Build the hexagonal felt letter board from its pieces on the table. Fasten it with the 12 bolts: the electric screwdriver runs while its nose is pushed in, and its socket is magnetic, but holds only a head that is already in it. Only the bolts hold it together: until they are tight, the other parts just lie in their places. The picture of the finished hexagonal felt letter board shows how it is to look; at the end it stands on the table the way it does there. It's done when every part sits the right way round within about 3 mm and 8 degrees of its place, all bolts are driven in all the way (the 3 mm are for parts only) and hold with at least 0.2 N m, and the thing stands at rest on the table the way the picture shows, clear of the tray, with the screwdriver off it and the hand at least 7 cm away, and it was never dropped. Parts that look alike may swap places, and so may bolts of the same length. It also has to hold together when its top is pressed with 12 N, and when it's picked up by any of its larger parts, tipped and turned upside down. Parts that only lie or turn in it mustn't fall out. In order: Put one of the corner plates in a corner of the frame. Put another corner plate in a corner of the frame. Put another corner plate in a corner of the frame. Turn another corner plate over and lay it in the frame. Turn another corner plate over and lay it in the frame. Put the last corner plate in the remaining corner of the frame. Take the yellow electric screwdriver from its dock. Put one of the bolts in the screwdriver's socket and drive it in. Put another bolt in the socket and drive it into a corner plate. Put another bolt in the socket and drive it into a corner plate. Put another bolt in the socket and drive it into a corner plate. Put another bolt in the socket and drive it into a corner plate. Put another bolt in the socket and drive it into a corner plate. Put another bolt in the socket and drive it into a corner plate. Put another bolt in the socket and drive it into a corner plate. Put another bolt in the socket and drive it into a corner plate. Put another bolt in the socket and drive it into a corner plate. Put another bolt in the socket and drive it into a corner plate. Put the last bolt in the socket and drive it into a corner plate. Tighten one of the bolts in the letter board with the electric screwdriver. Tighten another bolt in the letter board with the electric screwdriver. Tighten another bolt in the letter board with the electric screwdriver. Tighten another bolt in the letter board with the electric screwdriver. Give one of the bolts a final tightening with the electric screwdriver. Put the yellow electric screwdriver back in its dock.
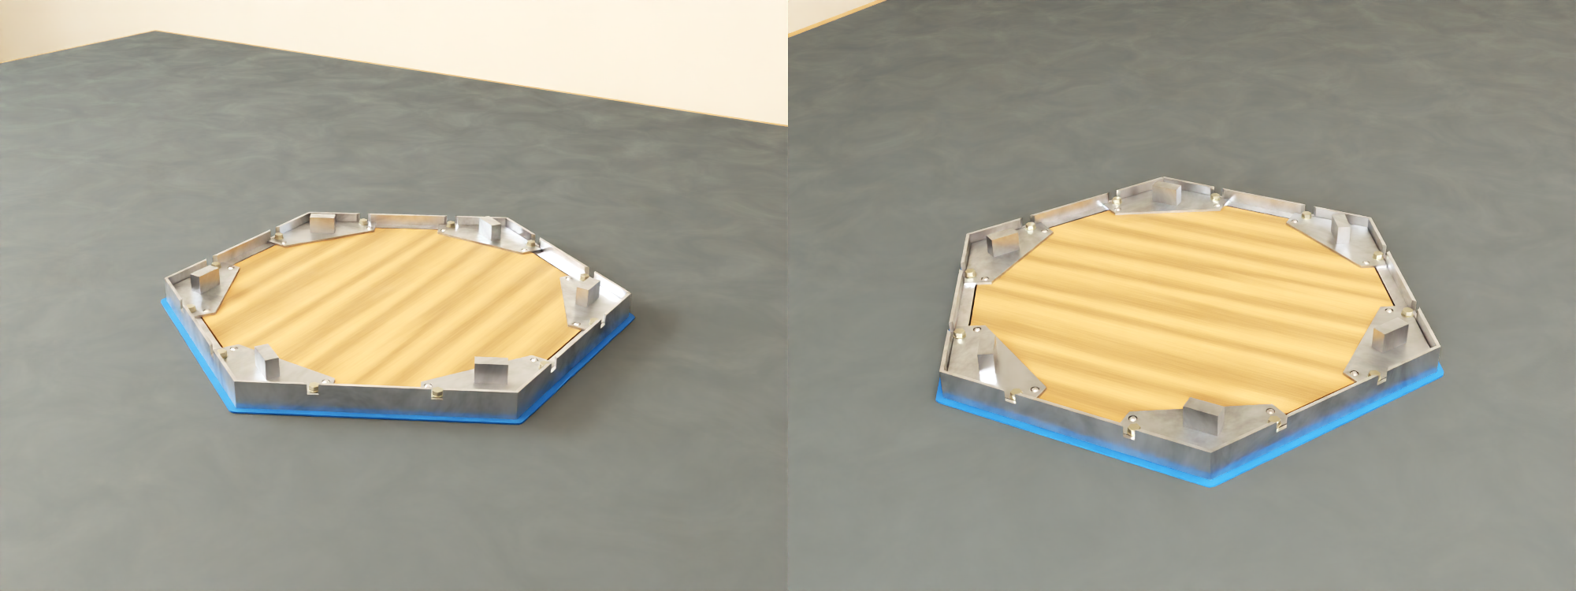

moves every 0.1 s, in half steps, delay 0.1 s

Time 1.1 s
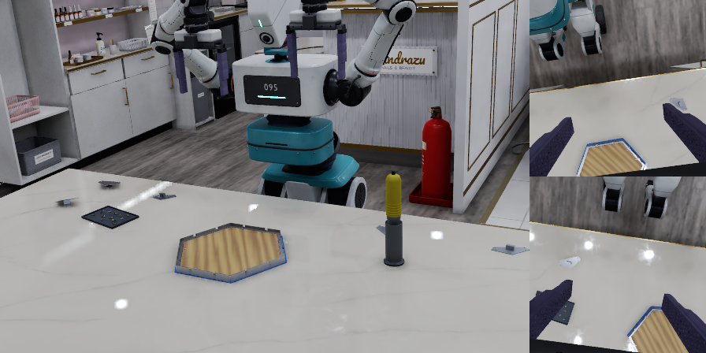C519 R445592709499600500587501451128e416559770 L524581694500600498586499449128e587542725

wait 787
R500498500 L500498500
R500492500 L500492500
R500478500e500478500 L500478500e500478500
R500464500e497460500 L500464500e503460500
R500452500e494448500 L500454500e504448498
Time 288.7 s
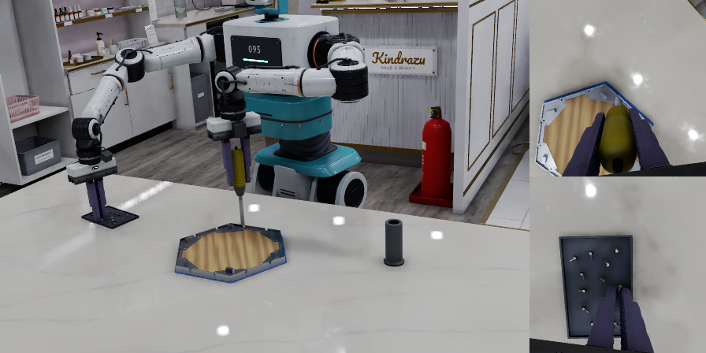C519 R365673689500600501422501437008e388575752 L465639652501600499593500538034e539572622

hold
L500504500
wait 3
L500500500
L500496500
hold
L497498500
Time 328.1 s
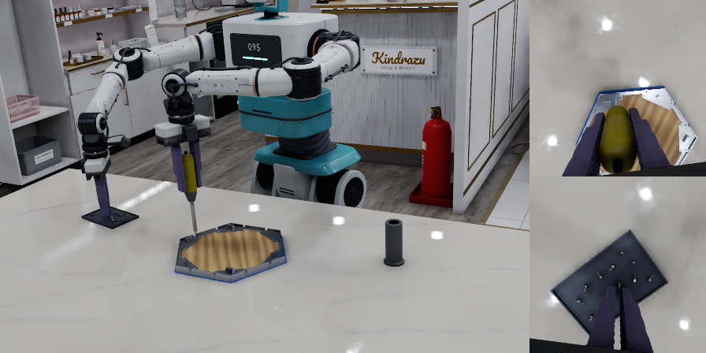C519 R368670688500600501506501400007e387574755 L435636641502600498582500557034e513570628

R501518499 L498506509
R499516499 L499506504
R500510500
L500500500501500501500
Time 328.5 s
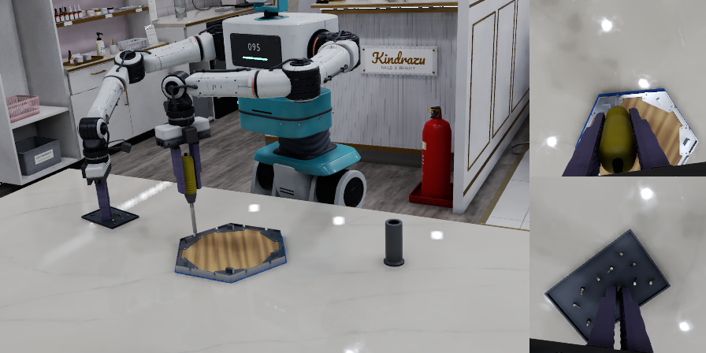C519 R368673688500600501507501400007e388576754 L434638642502600498582500557034e512571629

hold
hold
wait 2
L499500501
hold
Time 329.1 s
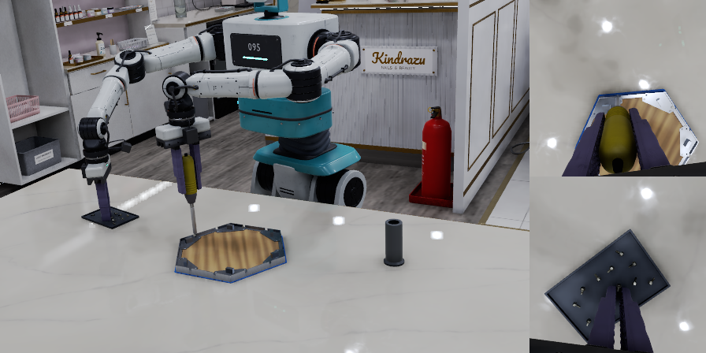C519 R368673688500600501507501400007e388576754 L434638642501600499582500557034e512571629

L500502500
L500504500
L500506500
L500504500
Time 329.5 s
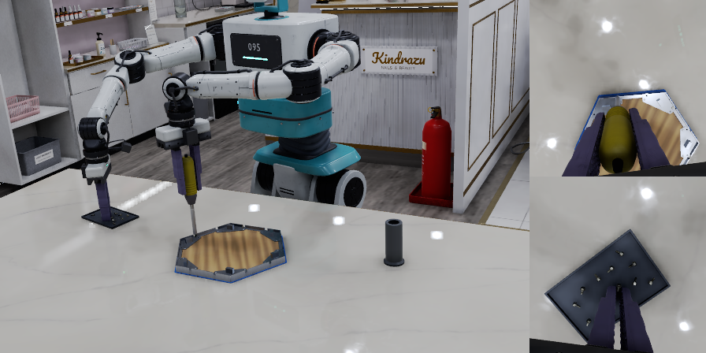C519 R368673688500600501507501400007e388576754 L434638642501600499582500557034e512572629

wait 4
L500502500
L500498500
L500496500
hold
L499498499
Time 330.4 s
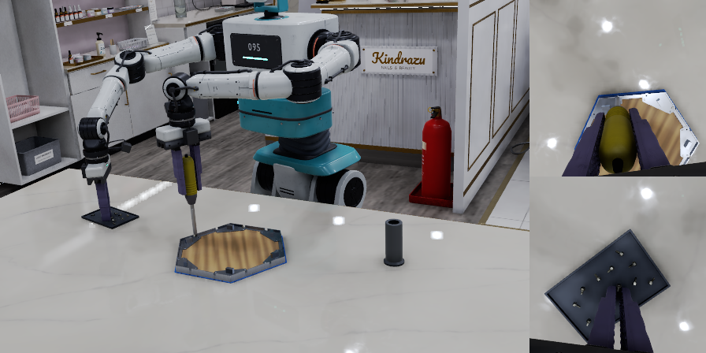C519 R368673688500600501507501400007e388576754 L434639642501600499582500557034e512572629

L499500499
hold
L500502500
hold
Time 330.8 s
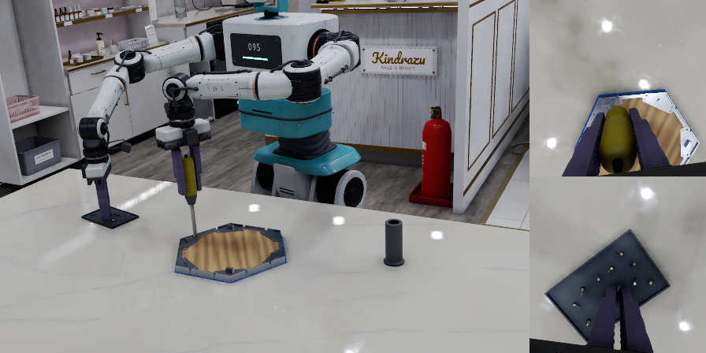C519 R368673688500600501507501400007e388576754 L434639642501600499582500557034e512572629

L500500500
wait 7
R500504500500500500493 L500500500
L500504500
L500508500
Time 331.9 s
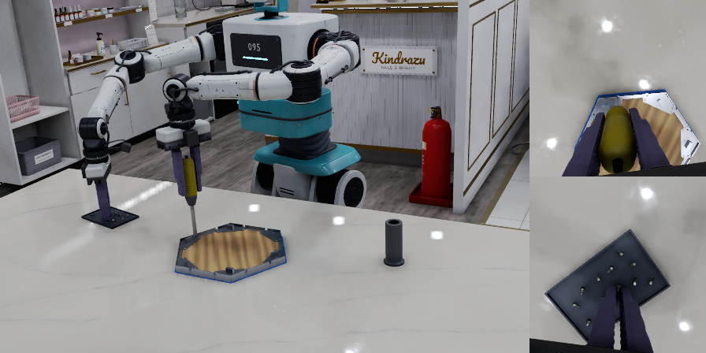C519 R368673688500600501507501400007e388576754 L434639642501600499582500557034e513572629

hold
L500508500
hold
R500504503 L500508500
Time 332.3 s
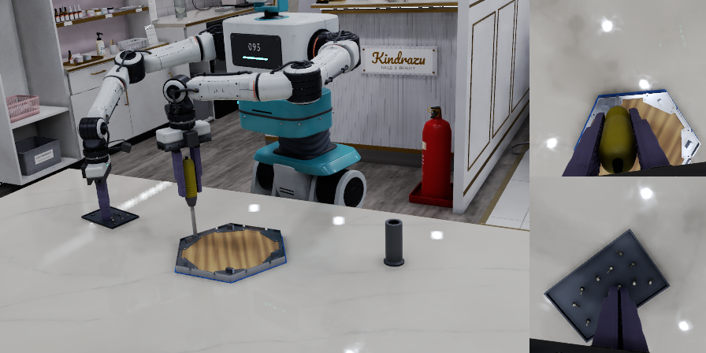C519 R368673687500600500507500400002e388576754 L434640642501600499582500557034e512572629

hold
hold
hold
hold
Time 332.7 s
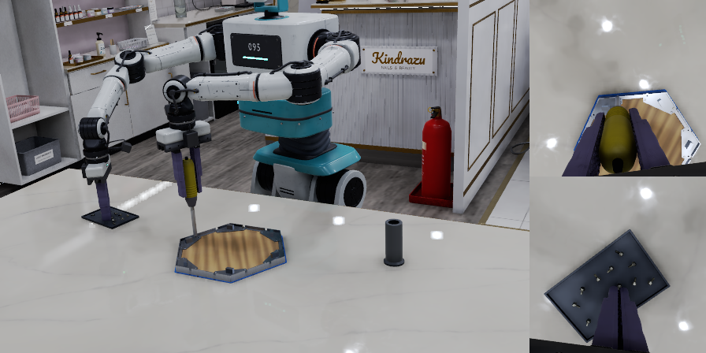C519 R368673687500600500507500400002e388576754 L434640642501600499582500557034e512573629

hold
hold
hold
hold
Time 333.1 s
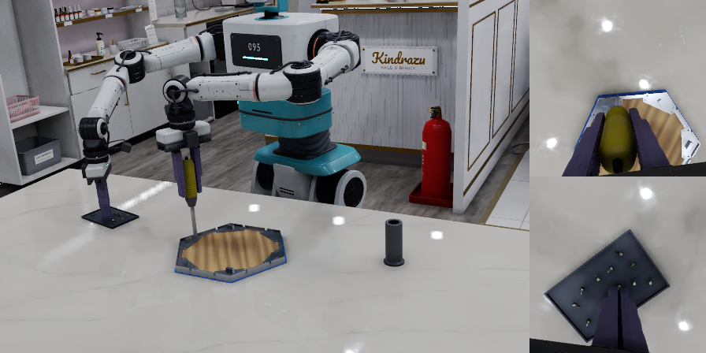C519 R368673688500600500507500400002e388576754 L434640642501600499582500557034e512573629

hold
R499500501 L500506500500498500500
R499490501 L500508500500496500500
R501476501497504497500 L500508500500494500500
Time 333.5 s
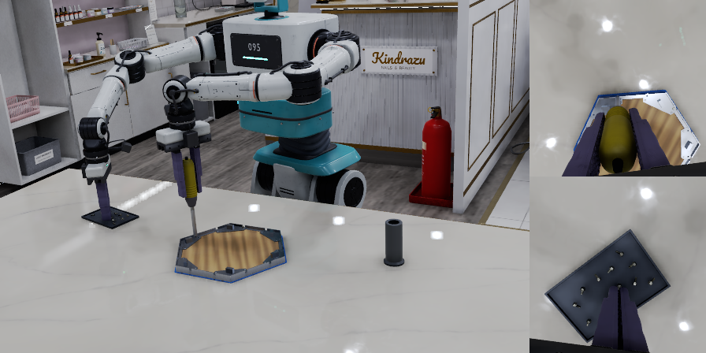C519 R368673688500600501507501400002e388576754 L434640642501600499582500558034e512573629

R506462503487512491500 L499508499500490500500
R512458508479520484500 L499508499500488500500
R524462522473526476500 L500508500500488500500
R534470534472530469500 L500506500500488500500
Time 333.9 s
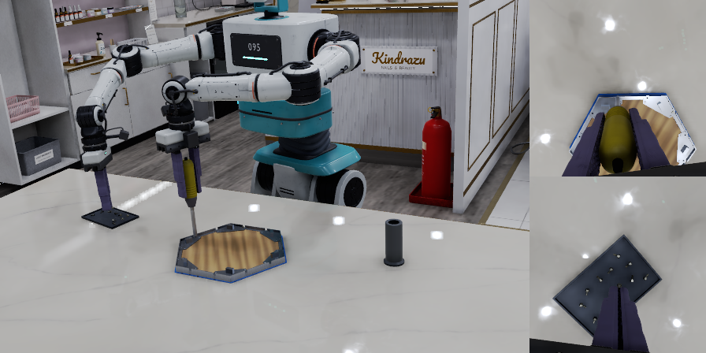C519 R370665689507599489495489401002e384573763 L434640642502600499577499564034e512573629

R537482539472530466500 L500506500500486500500
R539490541472530463500 L500506500500486500500
R539492541473530462500 L500508500500488500500
R536492541474528460500 L500508500500488500500
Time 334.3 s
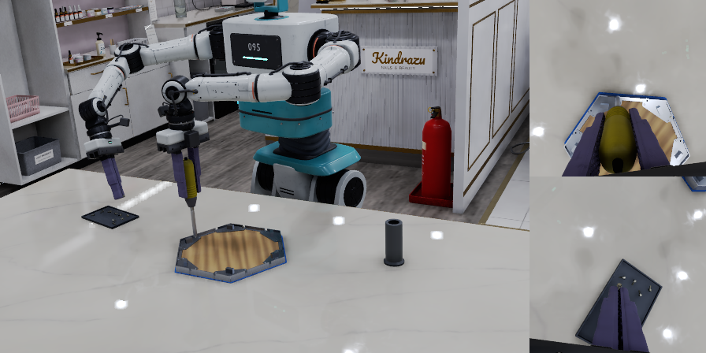C519 R379662698526590464468473409002e382575787 L434640641502600499571499571034e512573629

R536494541476526459500 L500508500500486500500
R536492541478524458500 L500508500500486500500
R533490541480522457500 L500508500500488500500
R533490541480520454500 L500508500500488500500
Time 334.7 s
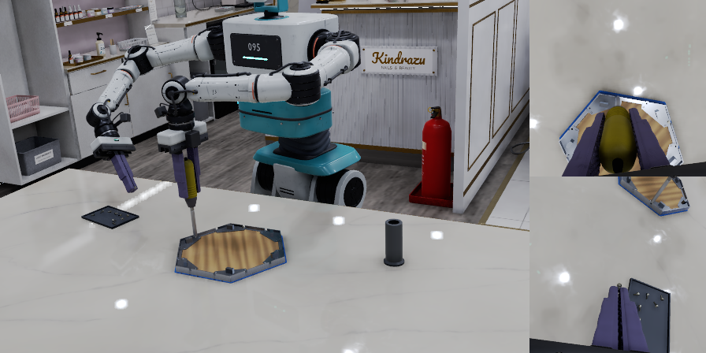C519 R387660707541571443442472423002e386580807 L434640641502600499563499578034e512573629

R534490542480520454500 L500508500500486500500
R536488544481518453500 L500508500500486500500
R537486548482514451500 L503508500500488500500
R535486551484512453500 L500508500500488500500e504498498
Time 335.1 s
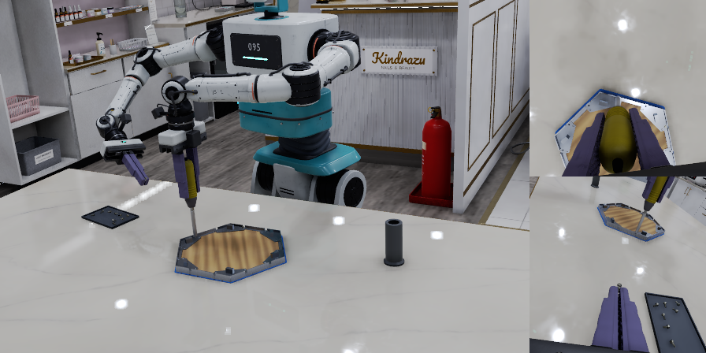C519 R396658717552545427424485436002e391583819 L434640640502600499555499583034e512574629

R530488547487510461500e511506518 L500502500500490500500
R526492537490504472500 L500498500500494500500
R518496528494502486500
R514500521
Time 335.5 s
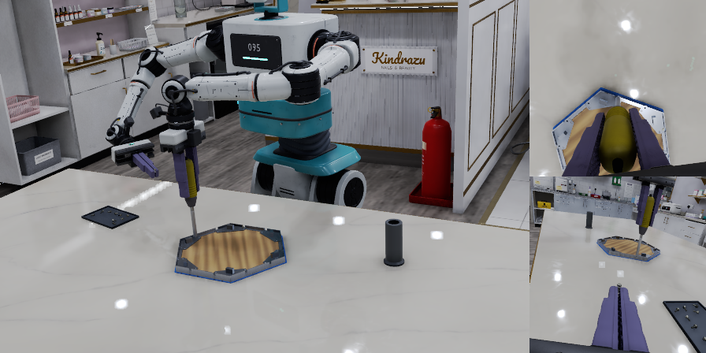C519 R403656726556524421419499442002e394585823 L434640640502600500550499586034e512573629

hold
L500502500
hold
hold
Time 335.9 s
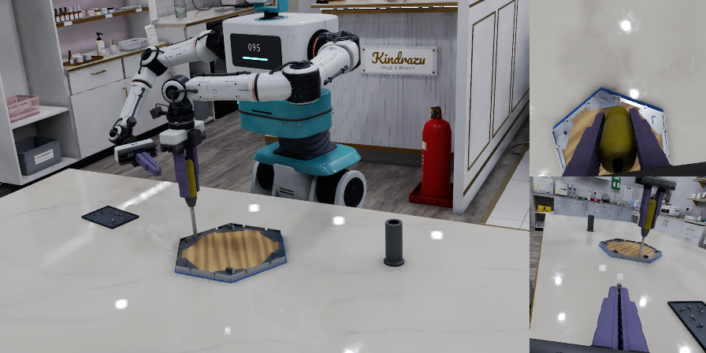C519 R404656728556523421419500442002e395584825 L435640640502600500550499586034e512573629

hold
L500508500
L500516500
hold
L500506500
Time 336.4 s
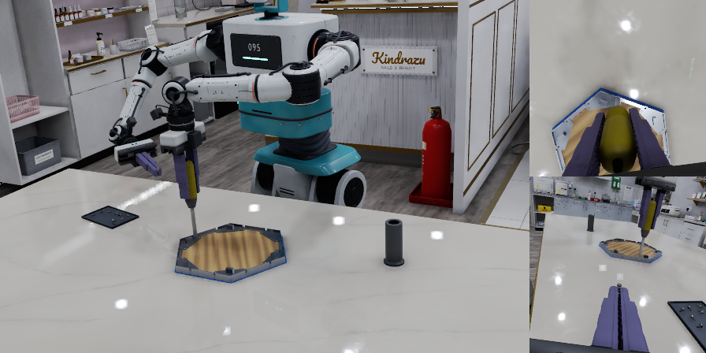C519 R404656728556523421419500442002e395584825 L435641640502600500550499587034e512573629

L500504500
hold
hold
hold
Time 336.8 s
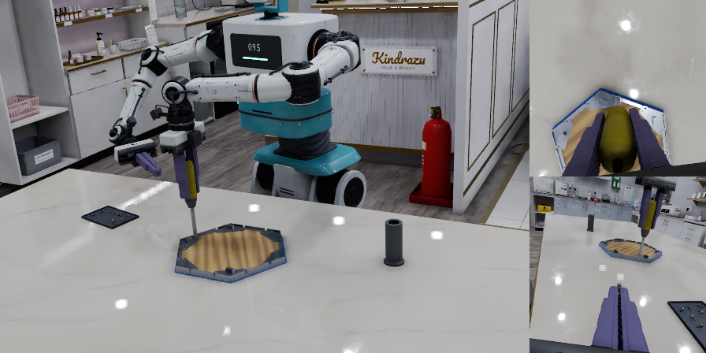C519 R404656728556523421419500442002e395584825 L434641640502600500550499587034e512573629

hold
L500508500
L500504500
L500498500
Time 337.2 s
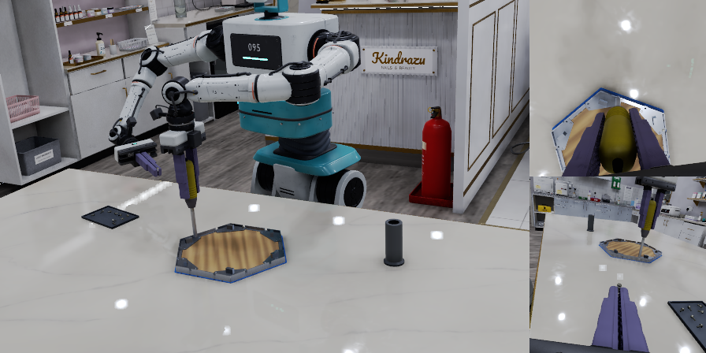C519 R404656728556523421419500442002e395584825 L434641640502600500550499587034e512573629

L501496501
hold
hold
hold
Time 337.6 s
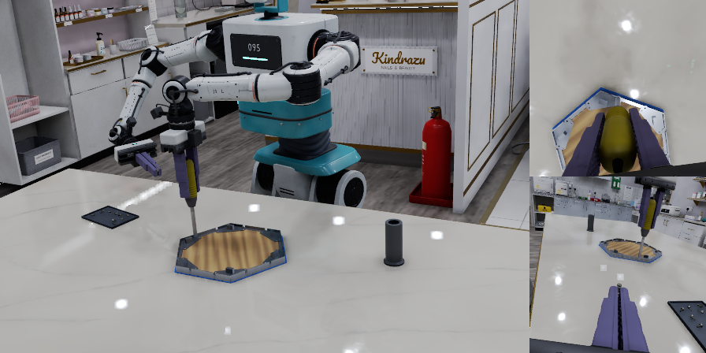C519 R404656728556523421419500442002e395585825 L435640640502600499550500586034e512573629

L500500500
hold
L500510500
L499522501
L500514500
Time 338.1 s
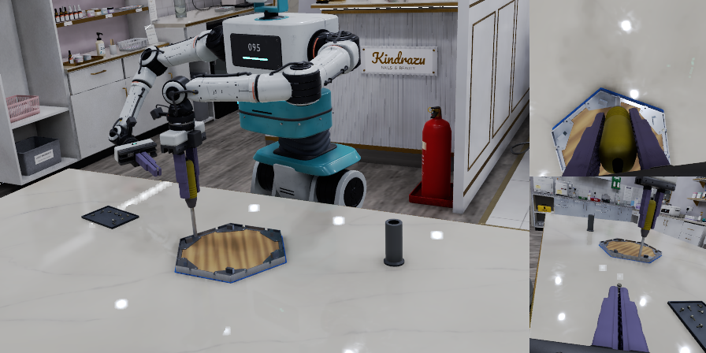C519 R404656728556523421419500442002e395584825 L435641640502600499550500587034e512573629

L500498500
L500494500
L500498500
hold
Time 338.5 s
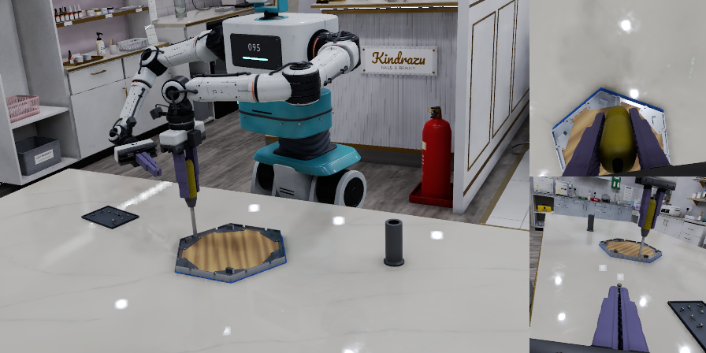C519 R404656728556523421419500442002e395585825 L435640640502600499550500586034e512573629

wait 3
L500510500
L499522499
L499512499
L500496500
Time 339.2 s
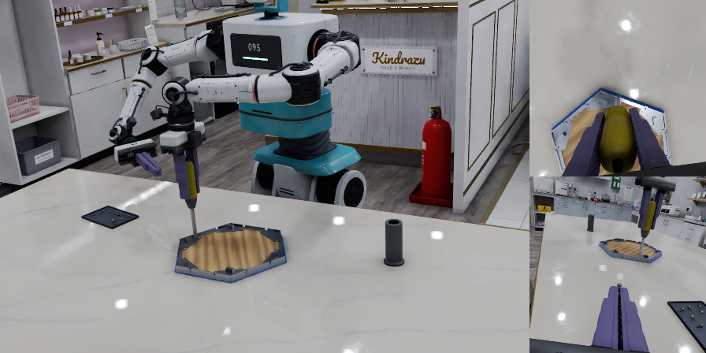C519 R404656728556523421419500442002e395584825 L434641640502600500550499587034e512574629

L501494499
L501498499
hold
R500500500
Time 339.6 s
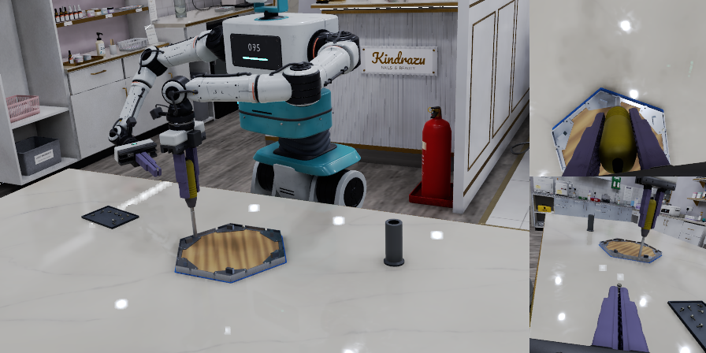C519 R404656728556523421419500442002e395585825 L435640640502600500550499586034e512573629

hold
L500500500500504500500
L500500500500522500500
L500502500500546500500
L500502500500576500500e500494500
